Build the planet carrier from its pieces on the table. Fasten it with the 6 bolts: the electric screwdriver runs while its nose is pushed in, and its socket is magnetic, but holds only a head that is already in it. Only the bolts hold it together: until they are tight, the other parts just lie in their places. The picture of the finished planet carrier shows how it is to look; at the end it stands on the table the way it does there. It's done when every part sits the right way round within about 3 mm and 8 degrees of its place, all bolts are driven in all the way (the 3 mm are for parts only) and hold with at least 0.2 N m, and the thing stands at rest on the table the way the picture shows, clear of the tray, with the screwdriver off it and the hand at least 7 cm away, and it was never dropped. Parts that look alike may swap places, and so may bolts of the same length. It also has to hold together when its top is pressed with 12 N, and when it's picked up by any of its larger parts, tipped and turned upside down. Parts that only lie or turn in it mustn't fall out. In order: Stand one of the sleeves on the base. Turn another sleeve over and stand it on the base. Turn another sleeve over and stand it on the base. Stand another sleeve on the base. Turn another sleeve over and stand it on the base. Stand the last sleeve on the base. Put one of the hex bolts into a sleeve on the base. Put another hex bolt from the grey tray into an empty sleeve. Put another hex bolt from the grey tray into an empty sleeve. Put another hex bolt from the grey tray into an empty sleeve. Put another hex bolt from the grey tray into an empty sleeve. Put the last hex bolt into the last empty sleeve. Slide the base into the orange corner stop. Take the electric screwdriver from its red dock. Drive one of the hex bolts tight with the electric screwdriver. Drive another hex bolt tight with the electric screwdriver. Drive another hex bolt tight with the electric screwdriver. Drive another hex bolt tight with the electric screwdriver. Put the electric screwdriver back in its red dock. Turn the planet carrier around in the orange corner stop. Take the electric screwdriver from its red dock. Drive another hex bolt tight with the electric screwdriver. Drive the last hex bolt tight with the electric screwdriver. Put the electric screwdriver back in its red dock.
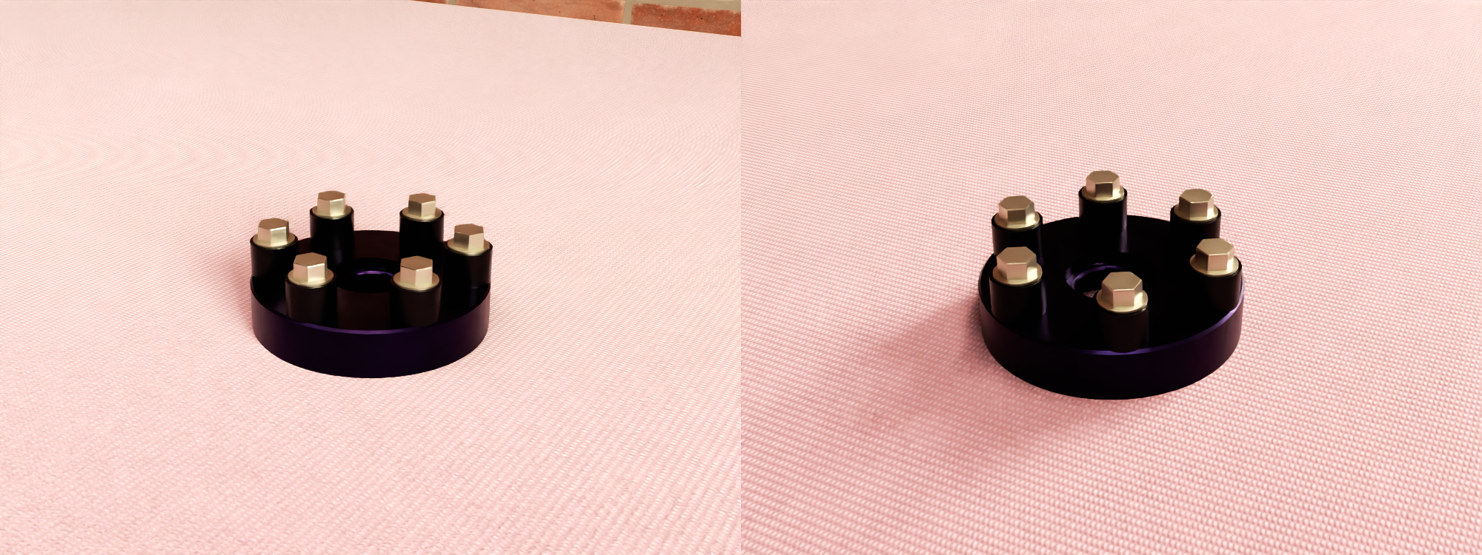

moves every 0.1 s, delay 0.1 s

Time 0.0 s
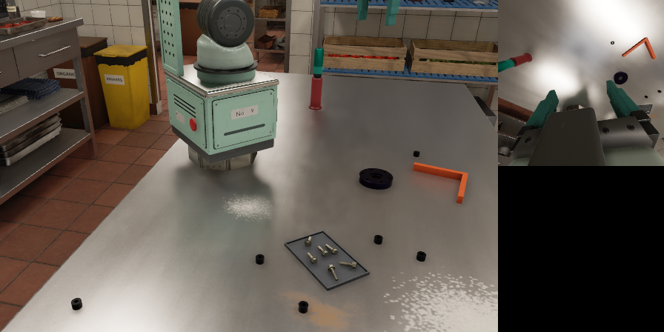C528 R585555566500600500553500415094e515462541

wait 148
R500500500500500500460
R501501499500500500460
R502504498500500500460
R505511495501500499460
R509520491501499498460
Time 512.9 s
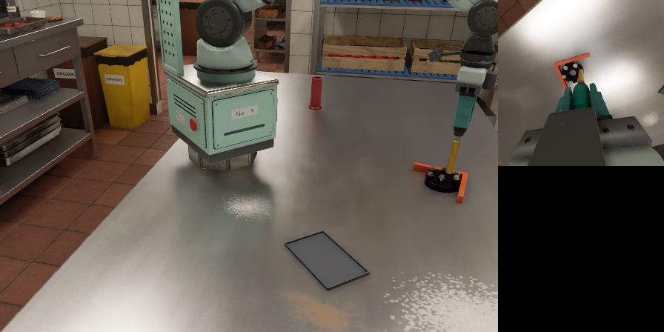C528 R619597484500600499446500416033e556494511

hold
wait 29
R499500501
R497501502
R496501503
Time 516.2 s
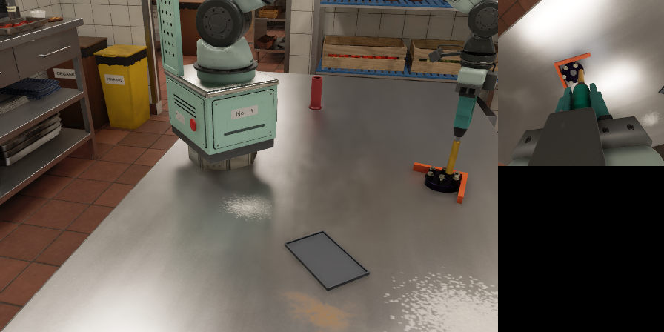C528 R619598484500600500446500416033e556494511

R496501503
R496501503500500499500
R496502503
R496501503
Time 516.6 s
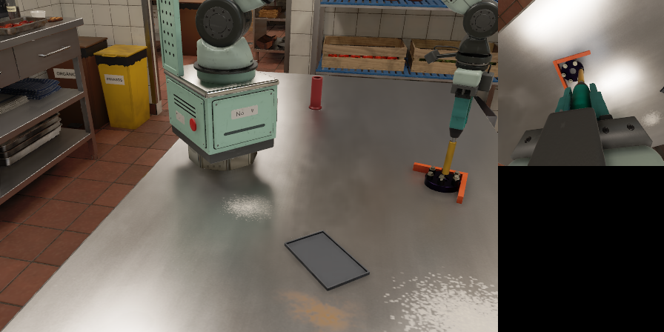C528 R617599485501600500446500416033e555492511

R497502503
R498502502
R499502501
R500502500
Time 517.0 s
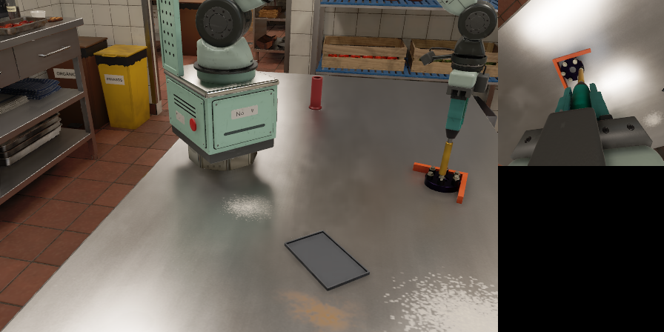C528 R616600486501600500446500416033e555492512

R500502500
R500499500
hold
hold
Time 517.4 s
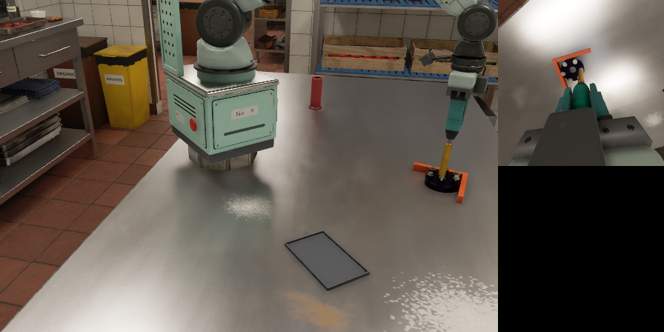C528 R616600486501600500446500416033e555492512

hold
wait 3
R500501498
R500503496
R500504496
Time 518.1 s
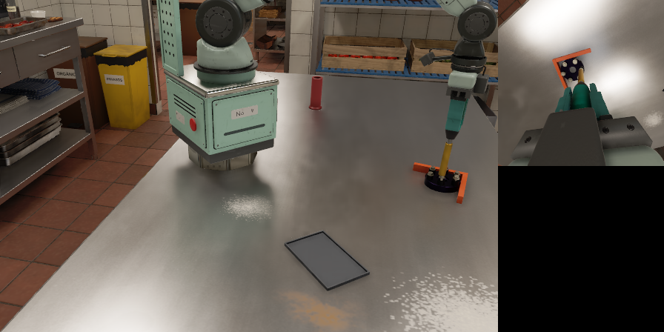C528 R616600486501600500446500416033e555492511

R499505498
R499505498
R499504497
R500503498
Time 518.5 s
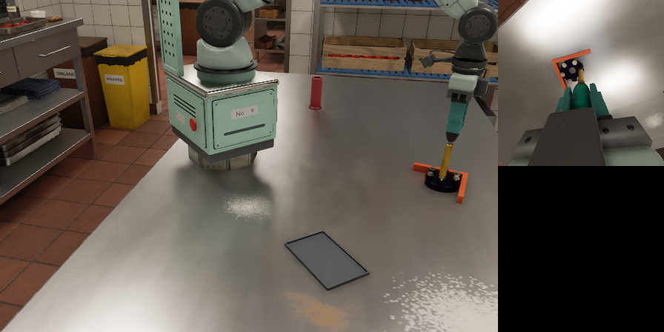C528 R616601485501600501446501416033e555493510

R501501501
R501501502
R500501502
R499501502
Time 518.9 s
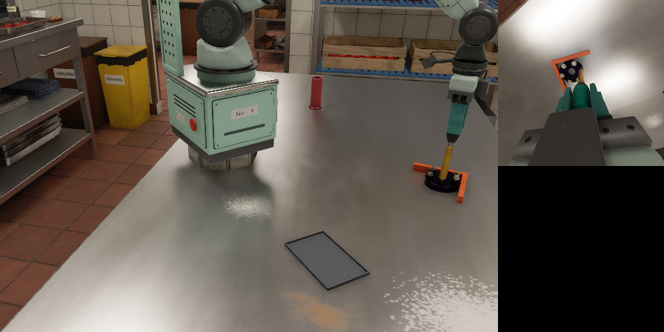C528 R616601485501600500446500416033e556494511

R498501501
R498501500
R498501499
R499501499
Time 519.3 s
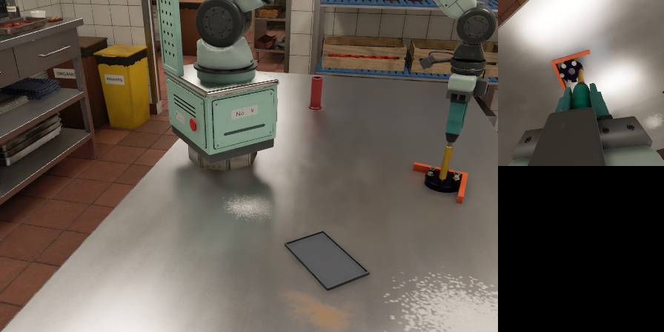C528 R616601485502600499446500416033e555493511

R500501500
hold
hold
hold
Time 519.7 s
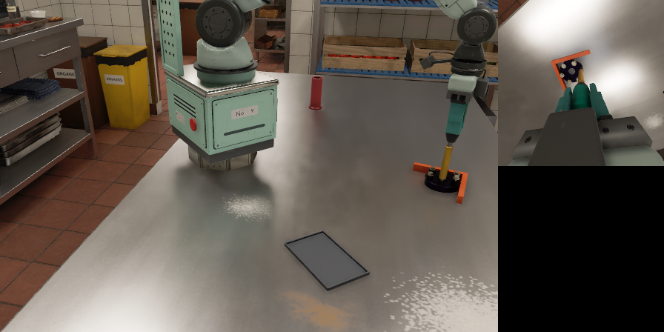C528 R616601485501600500446500416033e556493511

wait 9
R500503500
R501504501
R501505501
hold
R500504500
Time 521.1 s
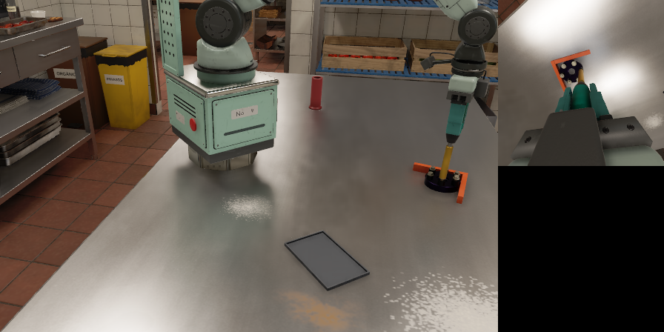C528 R616602485501600499446500416033e556494511

R500505500
hold
R500505501
R500505501
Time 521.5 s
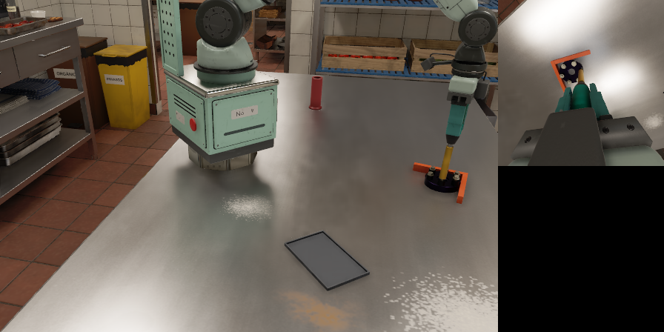C528 R616602485501600500446500416033e556494511

R500505501
R500505500
R500506500
hold
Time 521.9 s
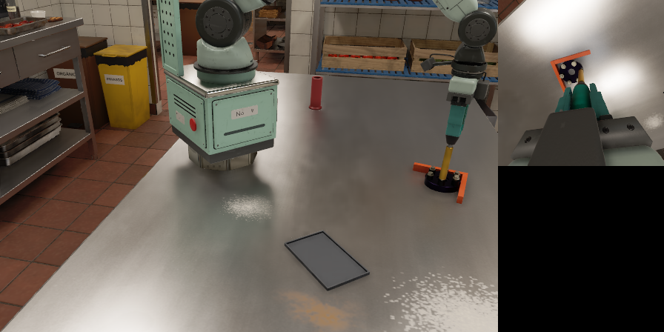C528 R616603485501600499446500416033e557494511

hold
R500505501
R500506501
hold
